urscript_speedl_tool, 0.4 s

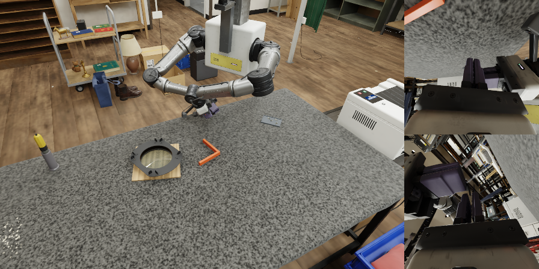R 73 789 1137, 45 0 -89, 45 87 22, 7. L 35 799 1104, 44 87 22, -17 -16 97, 1. Base. Camera 942, 0 65 76, 100 0 0

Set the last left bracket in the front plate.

speedl(in_tool([0.035, -0.033, -0.082, -0.03, 0.16, 0.11]), a=5) # right
rq_move(229) # right
speedl(in_tool([-0.014, -0.031, -0.007, -0.04, 0.02, -0.17]), a=5) # left
rq_move(243) # left
set_base([0.000, 0.000, 0.000])
